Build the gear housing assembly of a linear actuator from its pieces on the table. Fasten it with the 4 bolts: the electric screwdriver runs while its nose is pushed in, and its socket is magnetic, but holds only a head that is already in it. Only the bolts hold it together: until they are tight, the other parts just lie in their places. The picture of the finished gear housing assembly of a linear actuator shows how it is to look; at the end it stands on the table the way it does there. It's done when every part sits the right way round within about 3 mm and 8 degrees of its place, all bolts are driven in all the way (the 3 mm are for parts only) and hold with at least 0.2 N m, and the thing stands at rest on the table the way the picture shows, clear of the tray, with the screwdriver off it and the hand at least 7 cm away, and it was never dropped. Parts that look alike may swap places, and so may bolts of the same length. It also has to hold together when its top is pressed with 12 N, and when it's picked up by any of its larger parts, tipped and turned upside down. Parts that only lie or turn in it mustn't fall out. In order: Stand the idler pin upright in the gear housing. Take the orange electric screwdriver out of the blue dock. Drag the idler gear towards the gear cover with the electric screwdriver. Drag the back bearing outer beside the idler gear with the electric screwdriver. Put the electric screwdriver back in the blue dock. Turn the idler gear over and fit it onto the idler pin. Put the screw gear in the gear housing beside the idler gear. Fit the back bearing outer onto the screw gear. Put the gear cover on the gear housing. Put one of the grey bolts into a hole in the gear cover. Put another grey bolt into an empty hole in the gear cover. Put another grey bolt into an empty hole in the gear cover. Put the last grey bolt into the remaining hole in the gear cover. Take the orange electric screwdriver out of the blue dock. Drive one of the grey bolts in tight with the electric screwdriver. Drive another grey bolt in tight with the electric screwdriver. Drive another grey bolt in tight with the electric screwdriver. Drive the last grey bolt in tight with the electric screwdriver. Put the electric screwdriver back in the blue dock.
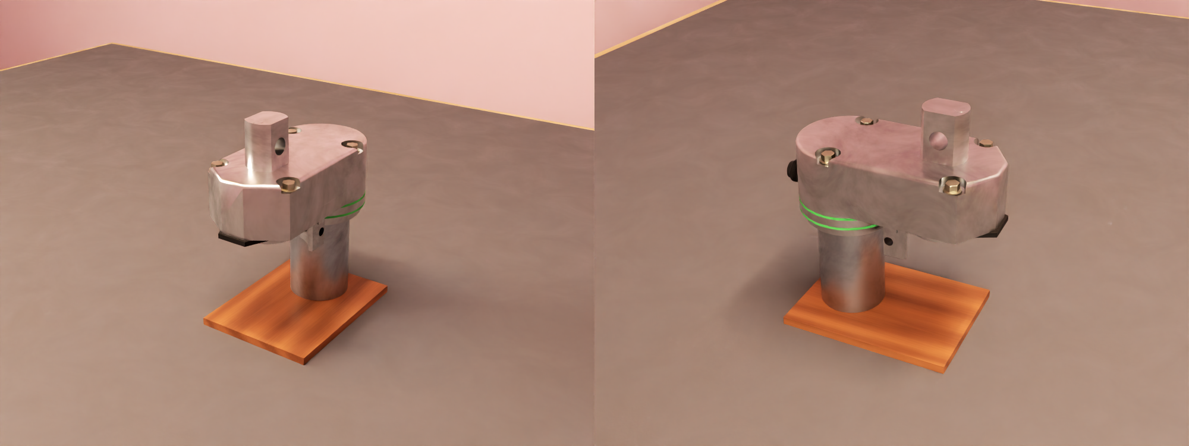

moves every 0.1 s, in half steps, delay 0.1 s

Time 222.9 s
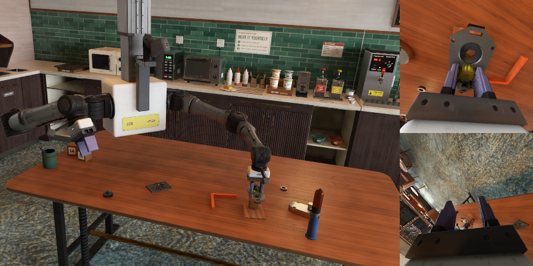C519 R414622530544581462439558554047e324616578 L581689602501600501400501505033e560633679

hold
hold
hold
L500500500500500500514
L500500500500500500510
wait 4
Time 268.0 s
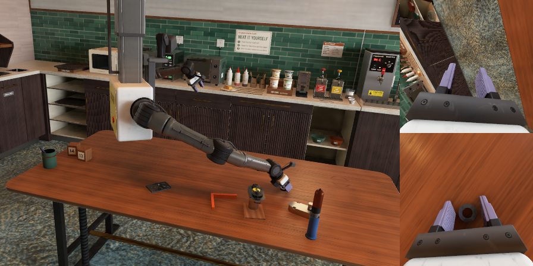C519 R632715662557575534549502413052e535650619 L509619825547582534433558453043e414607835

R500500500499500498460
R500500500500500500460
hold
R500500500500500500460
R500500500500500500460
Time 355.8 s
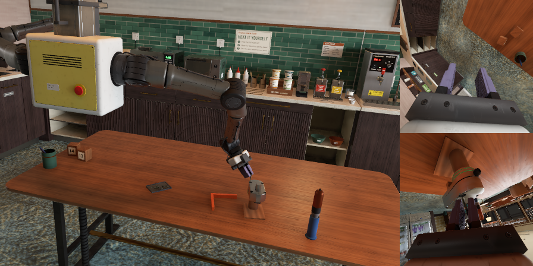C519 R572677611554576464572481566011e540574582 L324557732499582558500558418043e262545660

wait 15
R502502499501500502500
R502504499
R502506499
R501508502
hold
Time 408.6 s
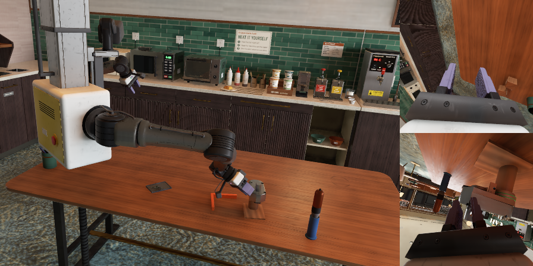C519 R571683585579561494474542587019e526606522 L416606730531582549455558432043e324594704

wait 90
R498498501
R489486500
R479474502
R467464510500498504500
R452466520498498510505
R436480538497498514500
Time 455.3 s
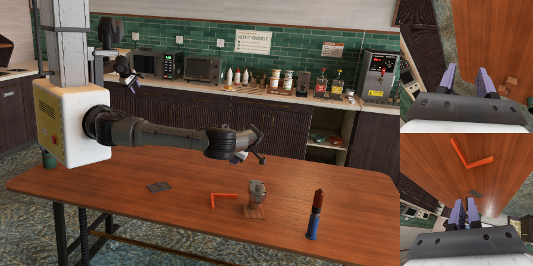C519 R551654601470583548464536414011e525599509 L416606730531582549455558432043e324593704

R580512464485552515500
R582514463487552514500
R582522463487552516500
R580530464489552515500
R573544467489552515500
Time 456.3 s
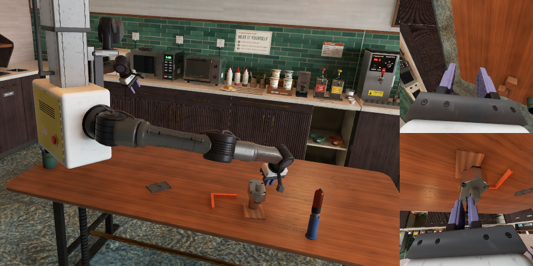C519 R587671584489587548404503473011e526607520 L416606730531582549455558432043e324593704

R500518500
hold
hold
hold
hold
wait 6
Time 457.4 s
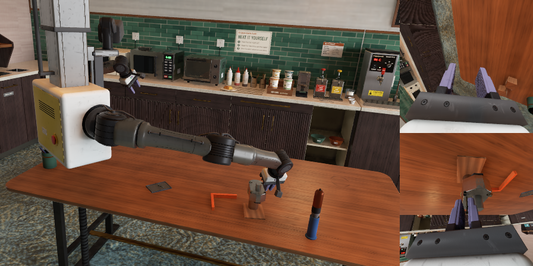C519 R588675584490587548403502476011e526610522 L416606730531582549455558432043e324593704

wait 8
R503504501
R503506501499500498500
R502510499
R499510498
hold
R500502500
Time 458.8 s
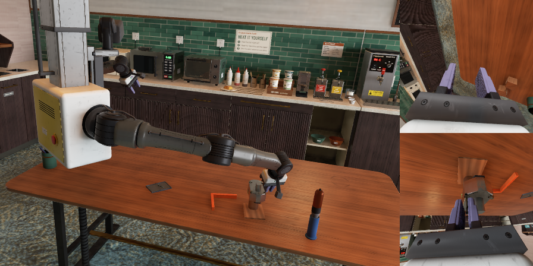C519 R588677584491588547403503476011e526611522 L416606730531582549455558432043e324593704

hold
hold
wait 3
R500502500502500499500
R500504500
hold
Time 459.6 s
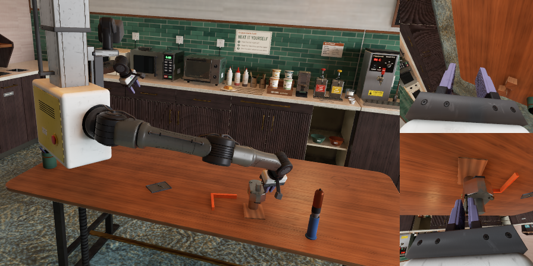C519 R588678584491587548403503476011e526611522 L416606730531582549455558432043e324593704

R500502500
R500502500
R500504500
hold
R500502500
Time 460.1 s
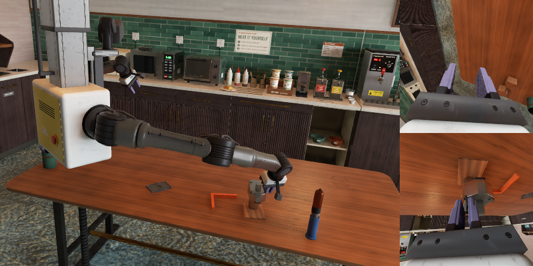C519 R588679584491587548403503476011e525612522 L416606730531582549455558432043e324593704

R500502500
hold
R500504500
R500506500
R500508500
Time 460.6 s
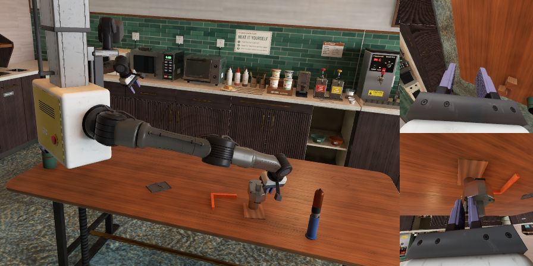C519 R588679584491587548403503476011e525612522 L416606730531582549455558432043e324593704

R500510500
R500512500
R500512500
R500512500
R500510500
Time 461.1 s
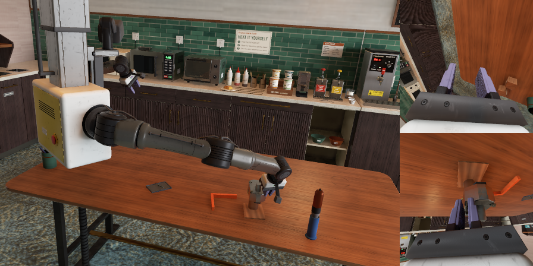C519 R588682584491587548403503476011e525614524 L416606730531582549455558432043e324593704

R501508502
hold
hold
hold
hold
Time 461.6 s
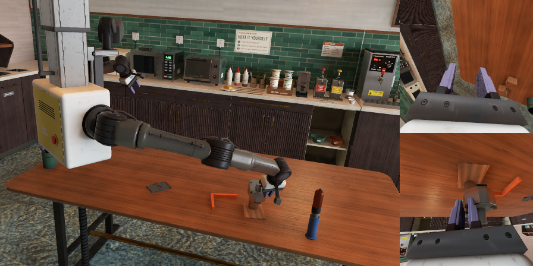C519 R588684584491587548403503476011e525615525 L416606730531582549455558432043e324593704

R499500498499500498514
R500500500499500498509
hold
R500500500
hold
hold
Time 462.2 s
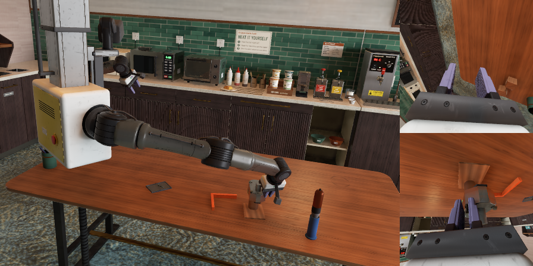C519 R588684584492587548403504476017e525614524 L416606730531582549455558432043e324593704

hold
hold
hold
hold
hold
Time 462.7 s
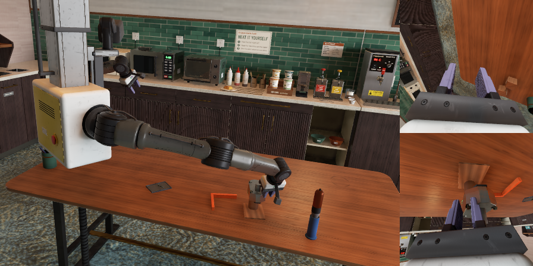C519 R588684584492587548403504476020e525614524 L416606730531582549455558432043e324593704

hold
hold
hold
hold
hold
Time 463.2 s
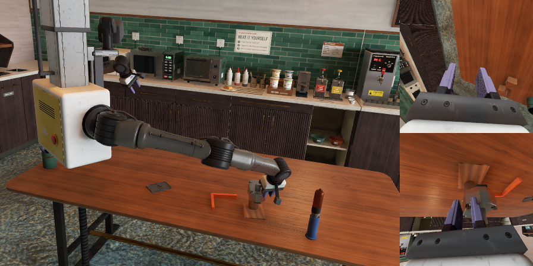C519 R588684584492587548403504476020e525614524 L416606730531582549455558432043e324593704

hold
hold
hold
hold
hold
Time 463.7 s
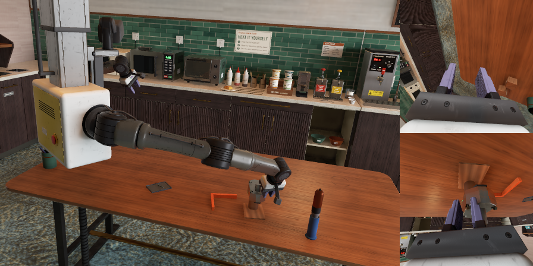C519 R588684584492587548403504476020e525614524 L416606730531582549455558432043e324593704

hold
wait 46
R500496500 L502502499499498498500
R502484495 L510514493492492492500
R503466488500498500500 L522528486487484484500
R501444482501494493500 L539548479479474476500
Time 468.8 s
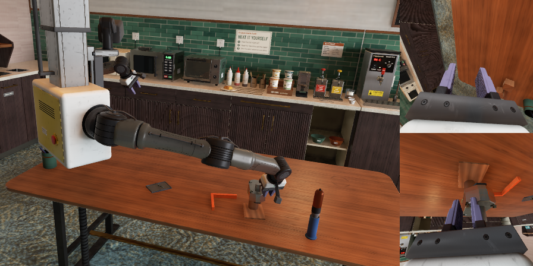C519 R588681583492587548403504476020e525614523 L417607729532582547461557428043e325594704

R498426479501490487500e501444441 L549560473473468472503
R489408485503486481500 L554566468468466470500e530528509
R480396493503484477500 L553564467466464471496
R471392504502480473500 L550560470466462471500
R465400509501478471500 L546564470465462474490
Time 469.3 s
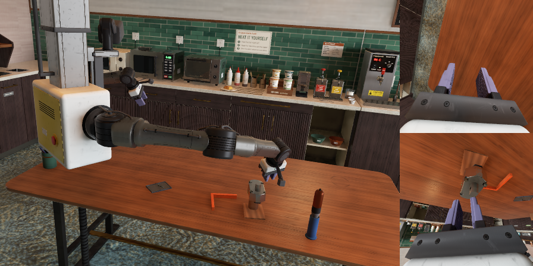C519 R585659580501587549408520466020e525599509 L429624721541584536499540408046e331600706

R461396510501478471500 L541558468463462474500
R457398507500478470500 L540556466461464475493
R453402507497478468500 L538554467460464478500
R448406505497478468500 L535554465461462480500
R444410502496478471500 L532552463459462480500
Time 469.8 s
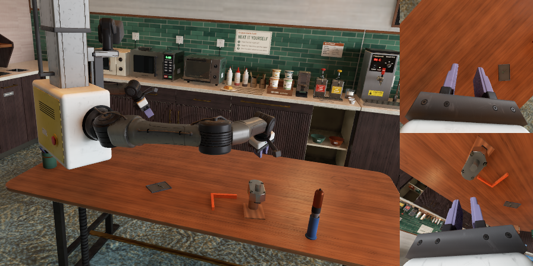C519 R574632582515586549426543448020e520588494 L440640712549584522536503407034e338608707

R441412499495478472500 L531552461459462480495e516528497
R436416499495480474500 L529550461458464483500
R436422499496482476500 L529550460457464486500
R444436496494486481500 L526550459456464488500
R454448494495490487500 L523548458456464488496
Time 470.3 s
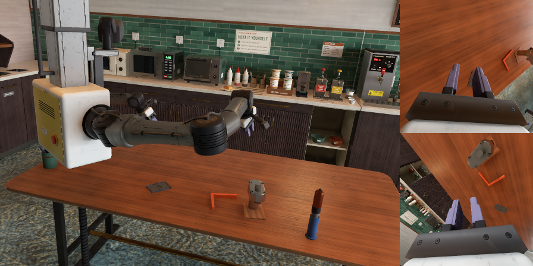C519 R557610582527582550449556435020e514584484 L448654701557582508563464431029e342617706

R466464497498494490500 L524548455454464489500
R478478500499496494500 L524546455453464492500
R492490501499498498500 L524546453454466494500
R498496501 L521546452455466495500
L518544449453466496500e511540489
